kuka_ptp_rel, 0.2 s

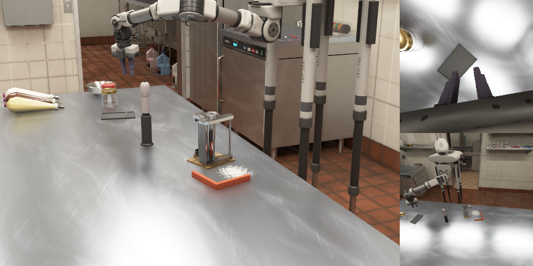R joints -17 109 107 83 58 73 -100, 751 -255 201, -13 -14 -98, -67 74 -2, 27. Torso joints 668. Base. Camera 1280 1997 648, -34 -89 -30, -93 36 -1

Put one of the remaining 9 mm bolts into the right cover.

PTP_REL {A1 4.92, A2 -1.93, A3 4.66, A4 -2.08, A5 3.44, A6 -2.65, A7 -6.44}
GRIP(25.1)
